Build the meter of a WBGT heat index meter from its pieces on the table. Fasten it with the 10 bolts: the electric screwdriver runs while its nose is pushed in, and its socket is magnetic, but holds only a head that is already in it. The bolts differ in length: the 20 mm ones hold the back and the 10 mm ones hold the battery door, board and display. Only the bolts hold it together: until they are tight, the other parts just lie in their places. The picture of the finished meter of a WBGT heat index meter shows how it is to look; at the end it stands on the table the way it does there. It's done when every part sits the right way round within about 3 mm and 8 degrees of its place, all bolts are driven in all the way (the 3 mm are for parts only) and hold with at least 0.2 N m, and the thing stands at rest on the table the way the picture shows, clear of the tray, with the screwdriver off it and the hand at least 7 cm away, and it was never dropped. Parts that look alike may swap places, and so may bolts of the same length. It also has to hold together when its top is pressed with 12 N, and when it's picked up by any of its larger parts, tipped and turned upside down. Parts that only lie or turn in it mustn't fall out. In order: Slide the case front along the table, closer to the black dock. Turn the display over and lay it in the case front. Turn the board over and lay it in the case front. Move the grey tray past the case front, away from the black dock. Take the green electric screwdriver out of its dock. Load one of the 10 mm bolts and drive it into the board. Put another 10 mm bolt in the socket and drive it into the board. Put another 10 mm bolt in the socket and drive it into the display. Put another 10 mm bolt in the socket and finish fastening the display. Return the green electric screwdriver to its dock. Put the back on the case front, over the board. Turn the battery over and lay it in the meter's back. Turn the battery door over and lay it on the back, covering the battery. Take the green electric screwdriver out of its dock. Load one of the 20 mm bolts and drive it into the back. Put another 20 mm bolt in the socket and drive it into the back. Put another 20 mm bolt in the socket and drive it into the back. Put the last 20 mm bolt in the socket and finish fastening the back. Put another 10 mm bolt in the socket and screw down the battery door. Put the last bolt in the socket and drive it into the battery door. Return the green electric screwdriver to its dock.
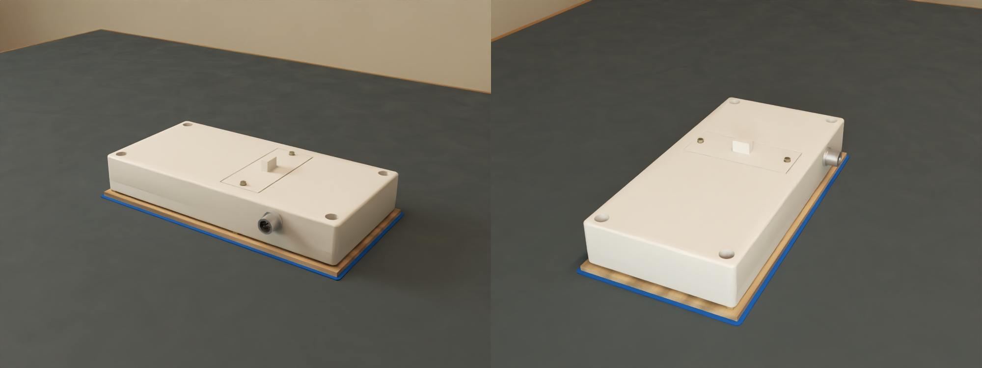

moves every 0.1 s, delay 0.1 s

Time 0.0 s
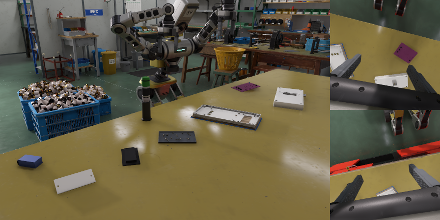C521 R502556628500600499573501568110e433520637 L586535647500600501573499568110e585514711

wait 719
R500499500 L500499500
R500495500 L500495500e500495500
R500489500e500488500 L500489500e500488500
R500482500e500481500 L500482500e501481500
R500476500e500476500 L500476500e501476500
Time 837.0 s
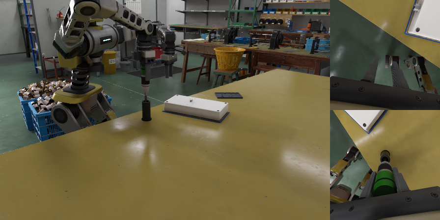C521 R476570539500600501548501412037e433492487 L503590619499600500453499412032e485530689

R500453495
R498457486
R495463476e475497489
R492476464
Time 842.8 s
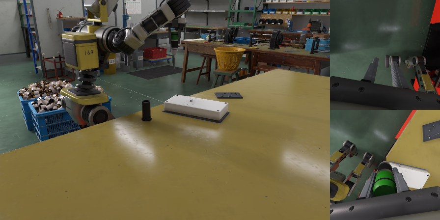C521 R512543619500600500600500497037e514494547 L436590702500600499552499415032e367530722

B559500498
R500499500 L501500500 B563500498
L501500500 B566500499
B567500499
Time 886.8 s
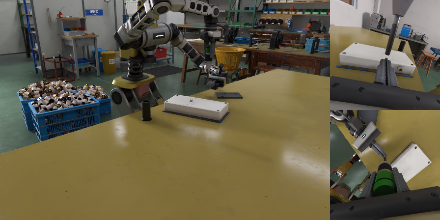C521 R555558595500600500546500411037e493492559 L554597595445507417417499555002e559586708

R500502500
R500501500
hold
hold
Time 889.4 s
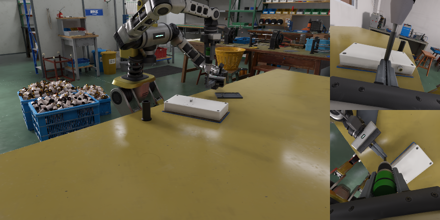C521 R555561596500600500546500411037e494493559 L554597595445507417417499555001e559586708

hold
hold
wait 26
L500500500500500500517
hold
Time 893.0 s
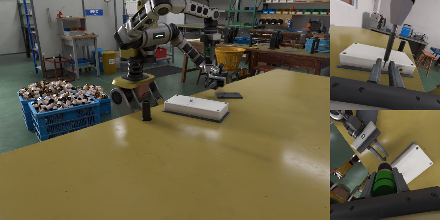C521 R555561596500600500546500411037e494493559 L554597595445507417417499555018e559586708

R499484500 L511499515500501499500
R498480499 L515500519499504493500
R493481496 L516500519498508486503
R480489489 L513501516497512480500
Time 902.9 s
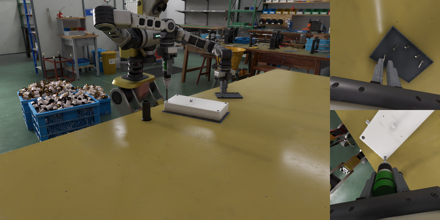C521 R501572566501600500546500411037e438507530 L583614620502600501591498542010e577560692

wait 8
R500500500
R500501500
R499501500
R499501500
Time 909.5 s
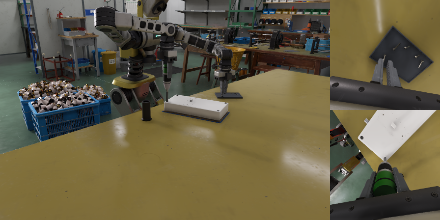C521 R501576566501600500546500411037e439509529 L583614620502600501591498542010e577560692

R500505500e502506498
R500506500
hold
hold
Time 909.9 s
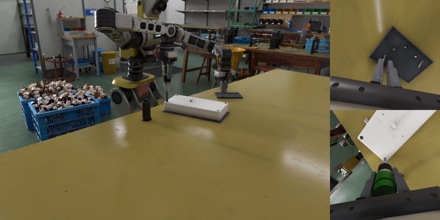C521 R501577566501600500546500411037e439510529 L583614620502600501591498542010e577559692

R500504500
hold
hold
hold
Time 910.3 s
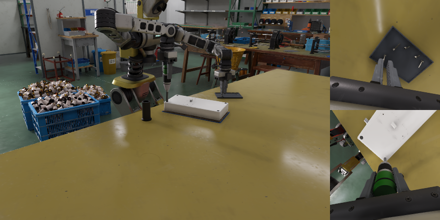C521 R501577566501600500546500411037e439510529 L583614620502600501591498542010e577559692

hold
R500504500
hold
hold
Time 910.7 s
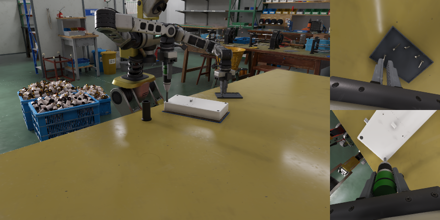C521 R501578566501600500546500411037e439510529 L583614620502600501591498542010e577559692

R500504499
hold
R500504500
hold
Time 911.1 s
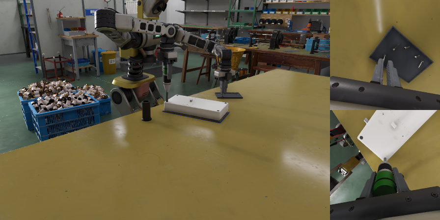C521 R501578566501600500546500411037e439510529 L583614620502600501591498542010e577559692

R500504500
hold
hold
R500504500
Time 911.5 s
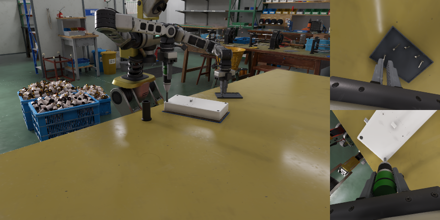C521 R501578566500600500546500411037e439510529 L583614620502600501591498542010e577559692

hold
hold
hold
R500504500
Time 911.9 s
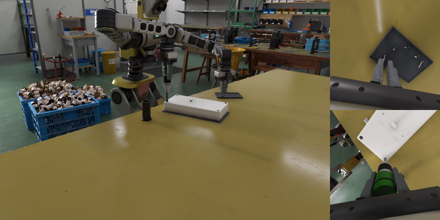C521 R501578566500600500546500411037e439510529 L583614620502600501591498542010e577559692

hold
hold
hold
hold
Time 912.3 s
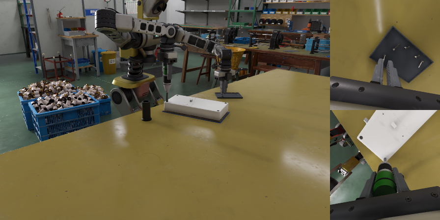C521 R501578566500600500546500411037e439510529 L583614620502600501591498542010e577559692

hold
hold
R500504500
hold
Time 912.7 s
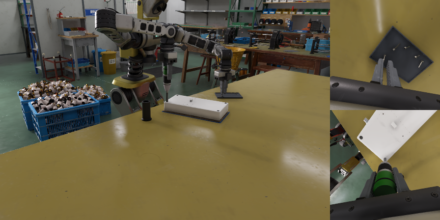C521 R501578566500600500546500411037e439510529 L583614620502600501591498542010e577559692

hold
hold
hold
hold
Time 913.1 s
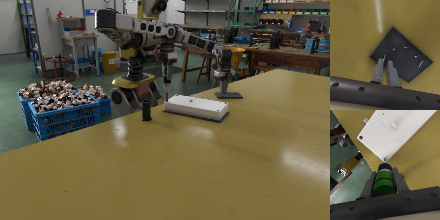C521 R501579566500600500546500411037e440511529 L583614620502600501591498542010e577559692

R500504500
hold
hold
hold
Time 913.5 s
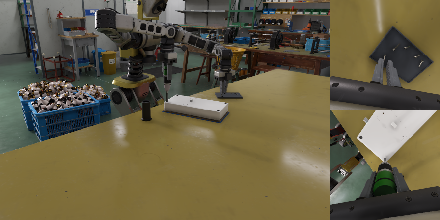C521 R501579566501600500546500411037e440511529 L583614620502600501591498542010e577559692

hold
R500504500
hold
hold
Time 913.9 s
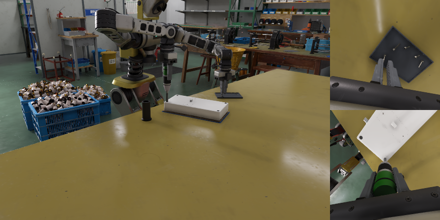C521 R501579566500600500546500411037e440511529 L583614620502600501591498542010e577559692

hold
hold
hold
R500504500
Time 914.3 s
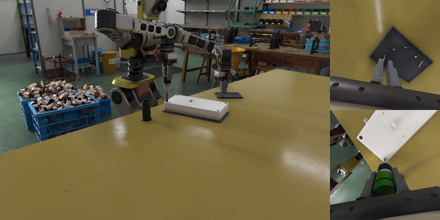C521 R501579566500600500546500411037e440511529 L583614620502600501591498542010e577559692

hold
hold
R500503500500501500500
hold
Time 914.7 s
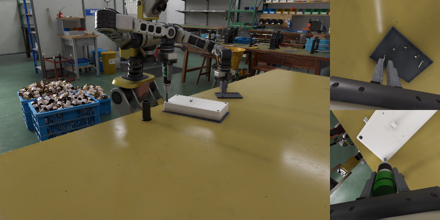C521 R501579566500600500546500411037e440511529 L583614620502600501591498542010e577559692

hold
hold
hold
hold
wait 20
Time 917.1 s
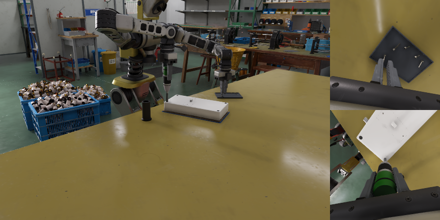C521 R501579566500600500546500411037e440511529 L583614620502600501591498542010e577559692

hold
hold
hold
hold
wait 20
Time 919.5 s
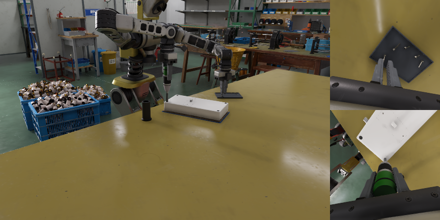C521 R501579566500600500546500411037e440511529 L583614620502600501591498542010e577559692

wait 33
R500501499 L501503499500499501500
R500497499 L501508499499498501500
R500493500 L500511499499498501500
R499490500 L500510500
R500484500 L500507499
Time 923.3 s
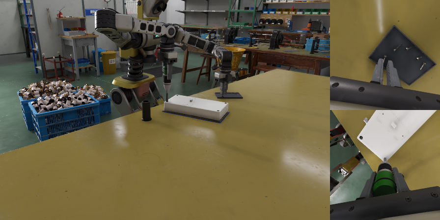C521 R501578566500600500546500411037e439511529 L583617620500600500590500544010e577561692

R500481500 L500506500
R500481500 L499506500
R500483500 L500505500
R500488500 L500504500
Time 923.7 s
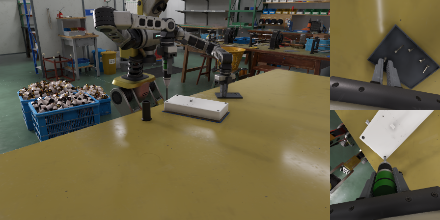C521 R500571566500600500546500411037e438509530 L583620620500600500590500544010e576562692

R500494500
hold
hold
L500502500500499500490
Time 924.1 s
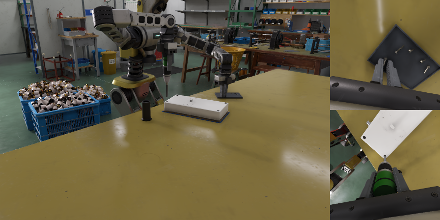C521 R500568566500600500546500411037e437508530 L583620620500600500590500544010e576562692

hold
hold
hold
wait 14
R500495500 L500499500
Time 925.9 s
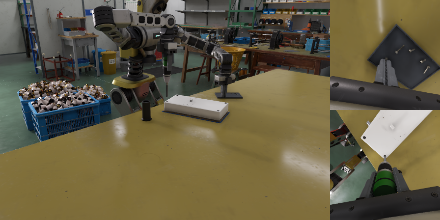C521 R500568566500600500546500411037e437508530 L583620620501600500589499545002e576562692

R500486500 L500491501
R503475502 L499481500499499503500
R510466505 L498477499497495510500
R521466510 L496478499495490516500
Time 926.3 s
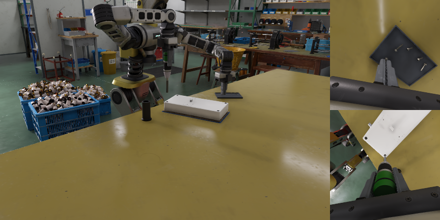C521 R501560566501600500546500411037e437506531 L582615619497600499589503546002e577560692

R533479518 L494479499494486521500
R541492523e546476514 L492480498494484524500
R545500524 L489483496495484524500
R545502524 L486486495496483524500
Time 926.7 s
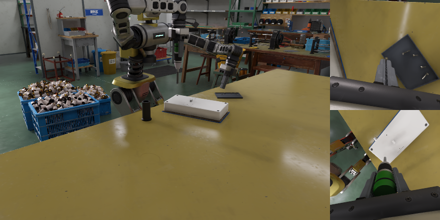C521 R516553574500600500546500411037e452496535 L580606619467593486571534562002e577560695

R544502524 L484490494497482524500
R543501525e544492522 L483493493498482524500
R543501524 L481495493499482523500
R543501523 L480496491500482523500
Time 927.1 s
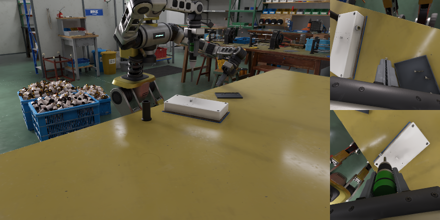C521 R535554585500600500546500411037e473492544 L572601616442576470535556575002e575564698

R540501521 L480496489501483524500
R534501518 L481497487502483524500
R524501512 L482497486503482523500
R514500507 L484497485503482523500
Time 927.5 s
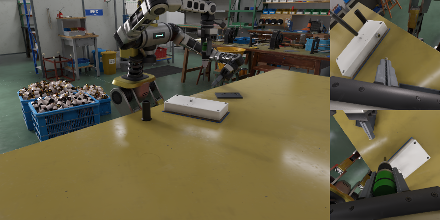C521 R551554594500600500546500411037e489493554 L564600611429553454493559580002e572571701

R506499502 L488497486504482524500
L490497486504483524500
L491497486505483523500
L491498486506484523500
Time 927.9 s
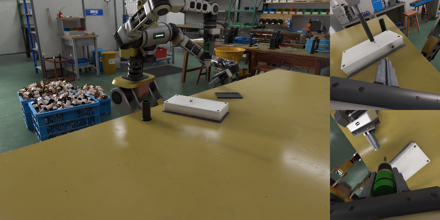C521 R554555595500600500546500411037e492494557 L559599604428531437453544576002e567578704

L492498485506484524500
L493498485506484523500e490510507
L494499486506485521500
L495499489505488518500
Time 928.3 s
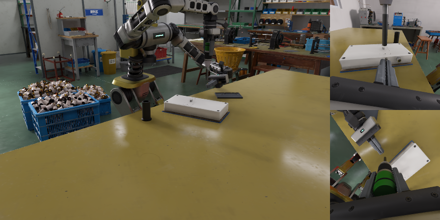C521 R554555595500600500546500411037e492494557 L555598598438513423425516564002e562583706

L496499492503492513500
L498500495502495507500
L499500498501498503500
hold
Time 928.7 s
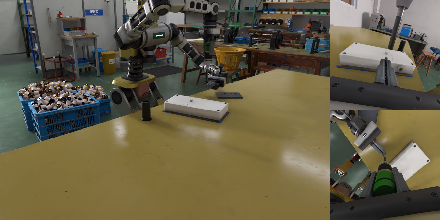C521 R554555595500600500546500411037e492494557 L554598595445507417417499555002e559586708

hold
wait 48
R500500501
R503504501
R505508502
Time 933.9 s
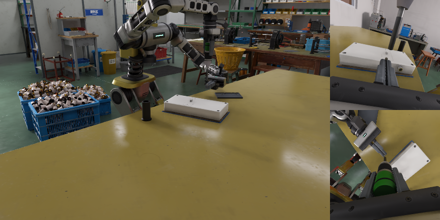C521 R554555595500600500546500411037e492494557 L554598595445507417417499555002e559586708

R504508501
R501505501
R500503500
R500503500
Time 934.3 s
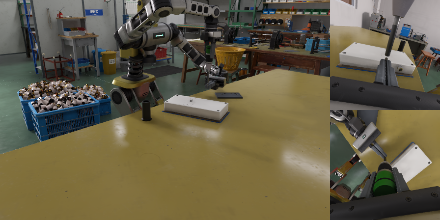C521 R555558596500600500546500411037e494495557 L554598595445507417417499555002e559586708

Re499498502
hold
hold
hold
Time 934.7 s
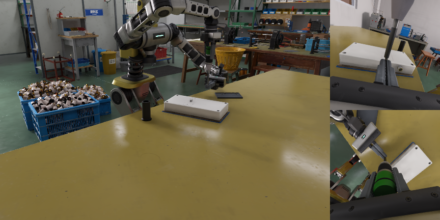C521 R555559596500600500546500411037e494495558 L554598595445507417417499555002e559586708

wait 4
R500500500
R500502500
R499504500
R500504500
R500505500
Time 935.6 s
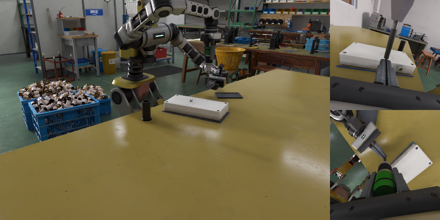C521 R555560596500600500546500411037e494495557 L554598595445507417417499555002e559586708

R500507500
R500506500
hold
hold
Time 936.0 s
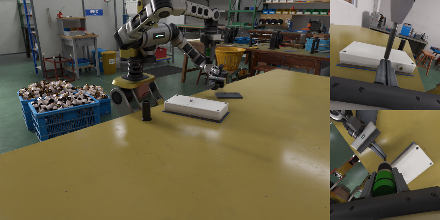C521 R555561596500600500546500411037e495496557 L554599595445508417417499555001e559586708

hold
R500501500
R500498500
R500497500
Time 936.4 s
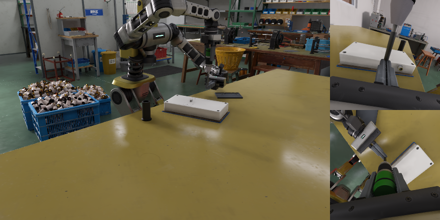C521 R555561596500600500546500411037e495496557 L554598595445507417417499555001e559586708

hold
hold
R500500500 L499500500499500500500
hold
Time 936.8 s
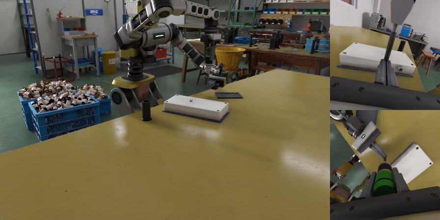C521 R555561596500600500546500411037e495496557 L554597595445507417417499555001e559586708

hold
L500500501
hold
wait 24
L500500500500500500517
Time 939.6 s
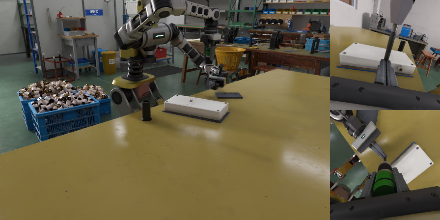C521 R555561596500600500546500411037e495496557 L554598595445506417417500555001e559586708

hold
hold
hold
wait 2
R500496500 L501500502
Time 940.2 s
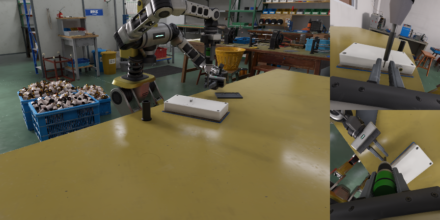C521 R555561596500600500546500411037e494496557 L554598595445506417417500555018e559586708

R500489500 L506499510
R500483500 L512499519503501500500
R500480497 L517500526509506500500
R504483490 L518501528516510499503
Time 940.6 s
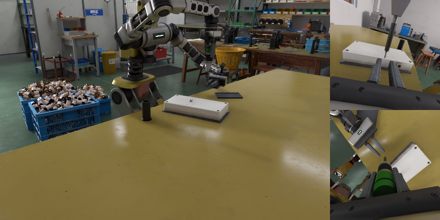C521 R555556596500600500546500411037e494495558 L557597601443509418418498557018e559584711

R511492476 L517503527523511498500
R516500463 L517505526528510496495
R519504456 L517505524530508494500
R521505455 L517505524530504493500
